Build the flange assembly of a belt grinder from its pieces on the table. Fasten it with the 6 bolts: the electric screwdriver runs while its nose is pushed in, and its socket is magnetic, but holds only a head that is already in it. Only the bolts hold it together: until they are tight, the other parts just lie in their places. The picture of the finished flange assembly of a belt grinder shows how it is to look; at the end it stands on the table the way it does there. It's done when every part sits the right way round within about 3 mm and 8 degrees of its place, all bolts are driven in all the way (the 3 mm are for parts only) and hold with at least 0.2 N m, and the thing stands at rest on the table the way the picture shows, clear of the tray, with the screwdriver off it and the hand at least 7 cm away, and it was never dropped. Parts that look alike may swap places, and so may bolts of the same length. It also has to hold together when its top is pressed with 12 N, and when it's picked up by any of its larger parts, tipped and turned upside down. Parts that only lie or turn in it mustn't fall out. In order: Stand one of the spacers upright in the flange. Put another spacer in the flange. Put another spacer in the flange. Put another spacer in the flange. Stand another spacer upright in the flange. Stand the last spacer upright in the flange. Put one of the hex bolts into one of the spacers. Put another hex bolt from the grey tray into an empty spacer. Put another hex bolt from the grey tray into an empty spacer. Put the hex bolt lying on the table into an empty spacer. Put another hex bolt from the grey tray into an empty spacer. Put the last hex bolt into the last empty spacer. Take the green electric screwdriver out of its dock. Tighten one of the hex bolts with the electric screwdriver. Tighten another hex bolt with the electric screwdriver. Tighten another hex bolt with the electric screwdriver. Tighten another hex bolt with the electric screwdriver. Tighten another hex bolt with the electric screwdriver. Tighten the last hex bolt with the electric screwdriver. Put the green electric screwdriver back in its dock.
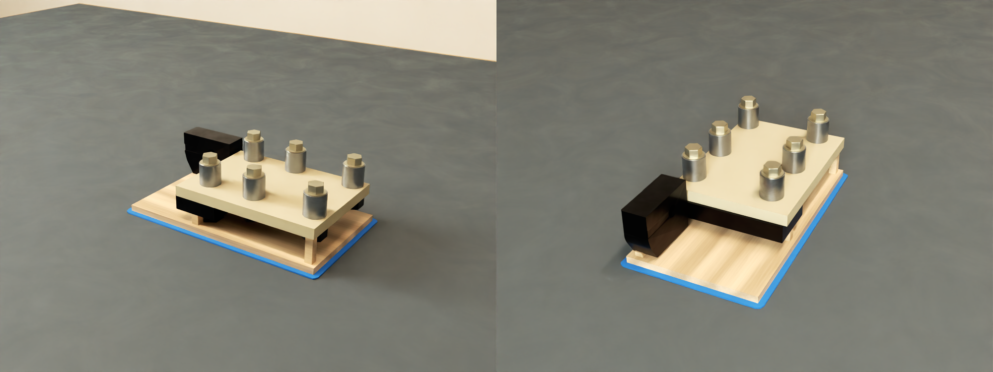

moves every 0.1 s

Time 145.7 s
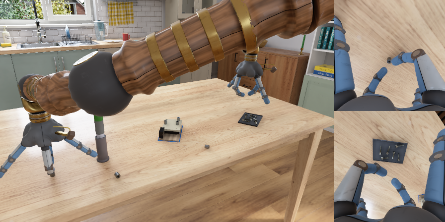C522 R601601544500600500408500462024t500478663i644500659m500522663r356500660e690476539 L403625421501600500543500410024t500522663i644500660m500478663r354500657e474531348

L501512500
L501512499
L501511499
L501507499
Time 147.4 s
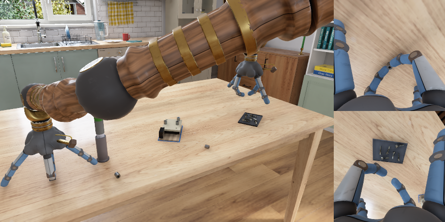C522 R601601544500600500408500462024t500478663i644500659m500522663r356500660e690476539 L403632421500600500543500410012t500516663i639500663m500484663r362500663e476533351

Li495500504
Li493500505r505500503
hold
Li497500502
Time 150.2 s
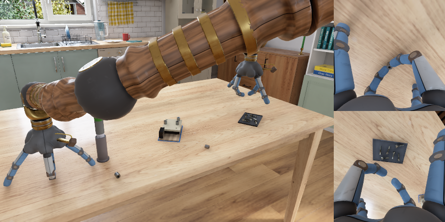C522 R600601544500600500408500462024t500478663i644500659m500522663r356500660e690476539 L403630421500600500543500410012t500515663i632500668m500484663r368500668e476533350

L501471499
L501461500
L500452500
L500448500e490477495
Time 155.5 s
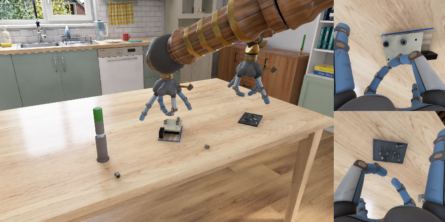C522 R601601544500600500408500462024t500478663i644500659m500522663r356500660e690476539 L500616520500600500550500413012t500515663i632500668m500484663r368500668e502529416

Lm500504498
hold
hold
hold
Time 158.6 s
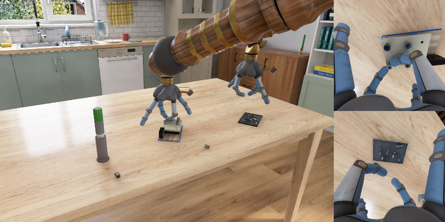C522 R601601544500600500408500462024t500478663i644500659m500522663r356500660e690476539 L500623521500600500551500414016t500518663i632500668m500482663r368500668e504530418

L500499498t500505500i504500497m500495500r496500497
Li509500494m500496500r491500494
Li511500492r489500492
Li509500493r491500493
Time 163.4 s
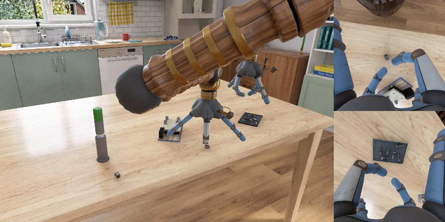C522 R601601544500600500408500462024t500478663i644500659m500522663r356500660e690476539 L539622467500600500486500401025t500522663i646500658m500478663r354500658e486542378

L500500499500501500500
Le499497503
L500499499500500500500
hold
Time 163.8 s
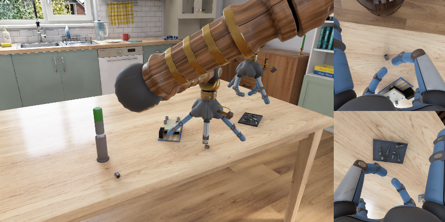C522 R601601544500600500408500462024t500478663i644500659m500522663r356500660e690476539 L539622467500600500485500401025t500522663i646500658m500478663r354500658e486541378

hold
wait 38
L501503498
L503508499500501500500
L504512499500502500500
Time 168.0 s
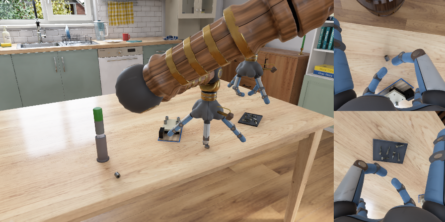C522 R601601544500600500408500462024t500478663i644500659m500522663r356500660e690476539 L540623467500600500485500401025t500522663i646500658m500478663r354500658e486542379

L504515499500502500500
L504516499500502500500
L503514499
L500511499
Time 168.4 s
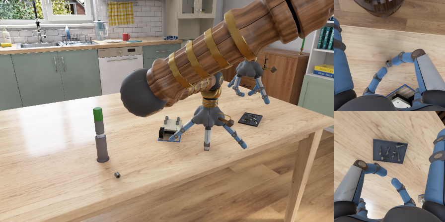C522 R601601544500600500408500462024t500478663i644500659m500522663r356500660e690476539 L541630467500600499482499402025t500522663i646500658m500478663r354500658e489545379

L500509499501500500500
L500506499
hold
hold
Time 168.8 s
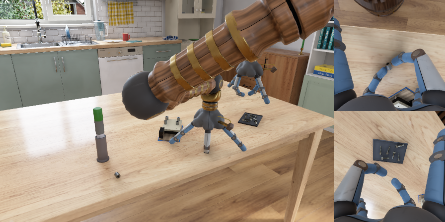C522 R601601544500600500408500462024t500478663i644500659m500522663r356500660e690476539 L541633468500600500482500402024t500522663i646500658m500478663r354500658e489546379

Lt500497500m500503500
Lt500495500m500505500
hold
L500501498t500496500m500504500
Lt500496501m500504501
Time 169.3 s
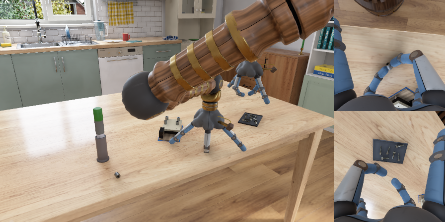C522 R601601544500600500408500462024t500478663i644500659m500522663r356500660e690476539 L541633468500600500482500402015t500517662i646500658m500482662r354500658e489546379

Lt500499499i499500501m500502499r501500501
Lt500499498i493500506m500504497r505500505
Lr507500506
Lt500497499i492500506m500505498r508500507
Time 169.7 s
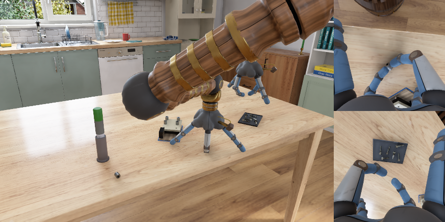C522 R601601544500600500408500462024t500478663i644500659m500522663r356500660e690476539 L542633468500600500482500402013t500516661i641500662m500484661r358500662e489546379

Li492500506r508500506
Li492500506r507500505
Li492500506
L500501499i492500505r507500505
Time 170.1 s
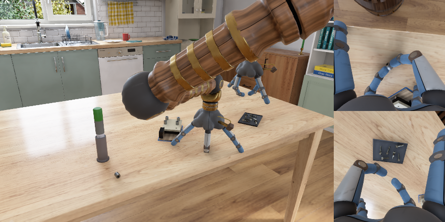C522 R601601544500600500408500462024t500478663i644500659m500522663r356500660e690476539 L541633467500600500482500402012t500516662i636500666m499484662r362500664e489546379

Lt500497498i492500505m501504497r508500506
Li492500505
Li492500505
Li492500505r506500504
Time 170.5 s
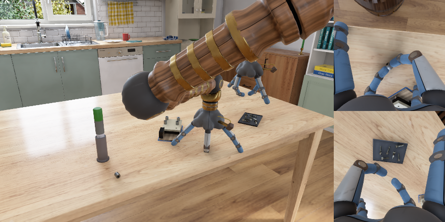C522 R601601544500600500408500462024t500478663i644500659m500522663r356500660e690476539 L541633468500600500482500402012t500516663i634500667m500484662r363500665e489546379

Lr505500504
Li492500505
Li492500505r507500505
Li492500505r506500504
hold
Lm500504498r506500504
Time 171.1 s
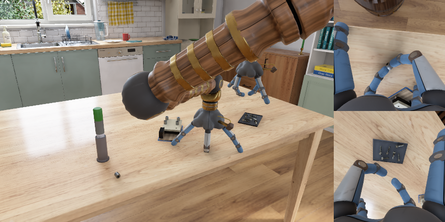C522 R601601544500600500408500462024t500478663i644500659m500522663r356500660e690476539 L541633468500600500482500402012t500516663i633500667m500484662r362500665e489546379

Lr508500506
hold
hold
Li492500505r505500504
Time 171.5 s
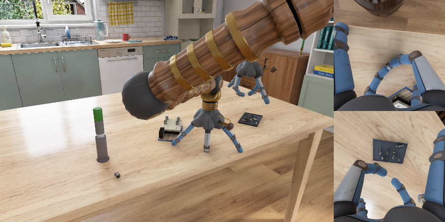C522 R601601544500600500408500462024t500478663i644500659m500522663r356500660e690476539 L542633468500600500482500402012t500515663i633500667m500484662r363500665e489546379

hold
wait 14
L499498498e498496503
L499491498500502500500
L496486496500508500500i492500505
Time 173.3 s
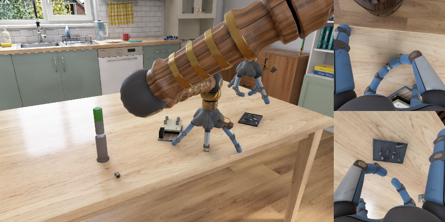C522 R601601544500600500408500462024t500478663i644500659m500522663r356500660e690476539 L541631467500600500481500402012t500515662i628500671m500484662r367500668e488544379

L492483491500515500500i493500504
L485484484500522500500
L481488479500528500500
L476492476500531500500e479472483
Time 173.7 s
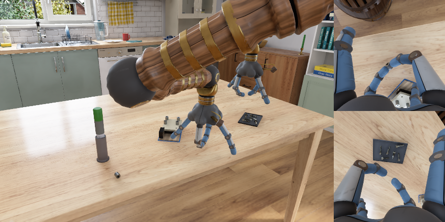C522 R601601544500600500408500462024t500478663i644500659m500522663r356500660e690476539 L535625462500600500451500413012t500515662i622500674m500484662r368500669e481536374

L474494475500532500500
L473495475499532500500
L474496474499531499500
L474496475499531500500
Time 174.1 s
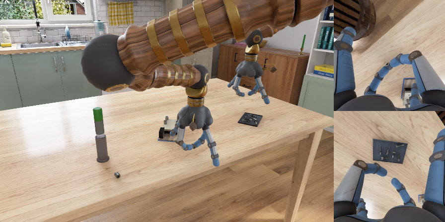C522 R601601544500600500408500462024t500478663i644500659m500522663r356500660e690476539 L524623451500600500416500446012t500515662i621500674m500484662r368500669e473524364

L475495475500531500500e487469481
L476495476502530500500
L478495477504528501500
L484499480511521501500
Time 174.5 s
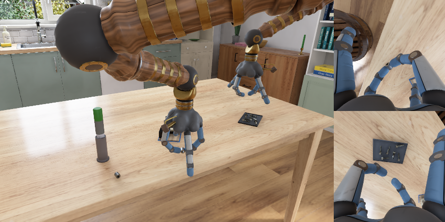C522 R601601544500600500408500462024t500478663i644500659m500522663r356500660e690476539 L514621441499600503401500489012t500515662i621500674m500484662r368500669e468511354

L490503486521511501500e499502438
L496506489526505500500m501504498e507512429
L499506491527502500500
L500506493527500499500
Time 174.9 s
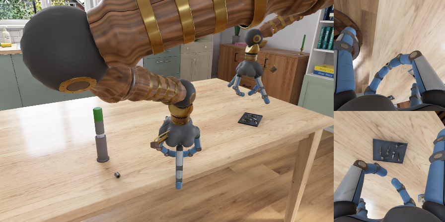C522 R601600544500600500408500462024t500478663i644500659m500522663r356500660e690475539 L511623437500593536400500502012t500515662i621500675m500484663r368500669e471515325

L501508495527499499500
L501507496527499499500m500505497e541540433
L501507497526499499500e542535444
L500507496526499499500e547535451
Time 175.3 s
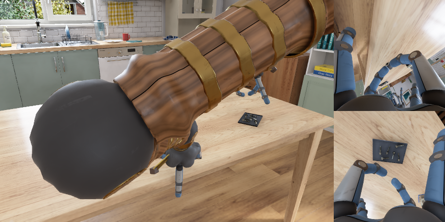C522 R601601543500600500408500462024t500478663i644500659m500522663r356500660e690476539 L511626437501573569400500501011t500515662i621500675m500484663r368500669e487531296

L500507496527499499500e556540455
L501509496523499499500t500496498
L502510497517500500500
L501510498510500500500
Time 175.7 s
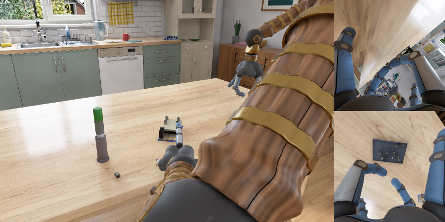C522 R601601543500600500408500462024t500478663i644500659m500522663r356500660e690476539 L511628436501547588400500501011t500515663i621500675m500485663r368500669e510547282

L500509500t500497498m500504497
L500506500t500499499m500502499
Lt500501500m500499500
hold
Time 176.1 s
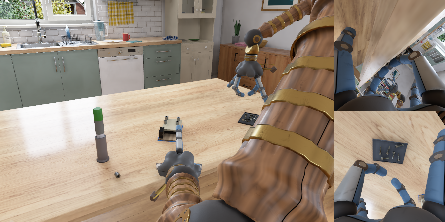C522 R600601544500600500408500462024t500478663i644500659m500522663r356500660e690476539 L511631436501544590400500501012t500516663i621500675m500484663r368500669e513550281

Lt500502500m500498500
Lt500502500m500498500
Lt500504500m500496500
Lt500506500i512500493m500495500r493500495
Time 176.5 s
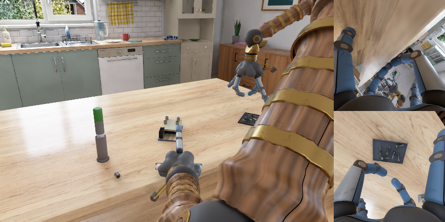C522 R601601544500600500408500462024t500478663i644500659m500522663r356500660e690476539 L511631436501544590400500501017t500518663i621500675m500482663r368500669e513550281

Li516500490r490500492
Li516500489r490500492
Li514500489r491500493
Li510500492r491500492
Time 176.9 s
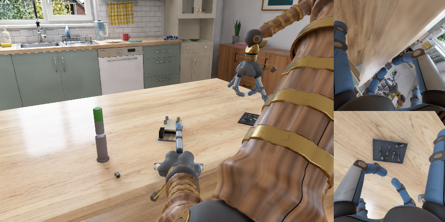C522 R601601544500600500408500462024t500478663i644500659m500522663r356500660e690476539 L511631436501544590400500501026t500523663i638500664m500478663r361500664e513550281

Lr495500496
Li504500497r496500496
hold
hold
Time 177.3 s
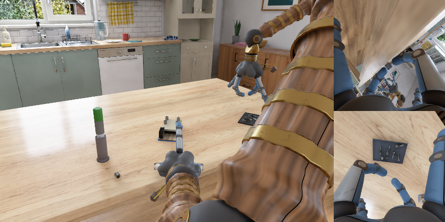C522 R601601544500600500408500462024t500478663i644500659m500522663r356500660e690476539 L511631436501544590400500501026t500523663i645500658m500478663r355500658e513550281

hold
hold
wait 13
L501495499
L501488497t500499500
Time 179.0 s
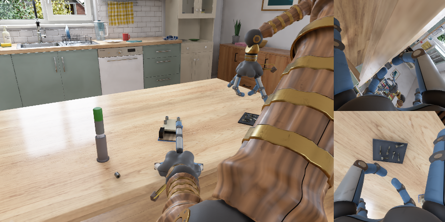C522 R601601544500600500408500462024t500478663i644500659m500522663r356500660e690476539 L511630436501544590400500501026t500523663i646500658m500478663r354500657e513550281

L500483496498499500500t500498499i499500501m500502499r501500501
L500483496494498500500t500497498i494500505m500505497r506500505e481480500
L500486498487495499500t500499500i501500500m500501500r500499500
L500491501480492499500m500499501r499500499e454471526
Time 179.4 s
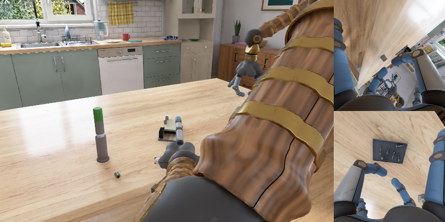C522 R601601544500600500408500462024t500478663i644500659m500522663r356500660e690476539 L511624434498553585400501497021t500521662i643500660m500481661r357500660e505541281

L500493502476490499500t500501501
L500494502474489498500e451476552
L500494502473489496500e460486556
L500495503471489495500e474502557
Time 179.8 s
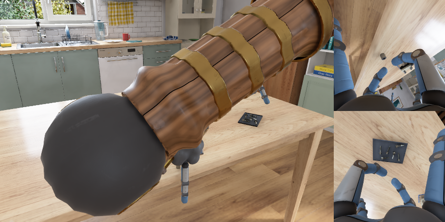C522 R600601544500600500408500462024t500478663i644500659m500522663r356500660e690476539 L510623434489580559402501481024t500522663i646500658m500478663r354500657e486532300

L501495502470488493500e478506563
L501495502470488492500
L500495503472489491500
L499495503476491492500
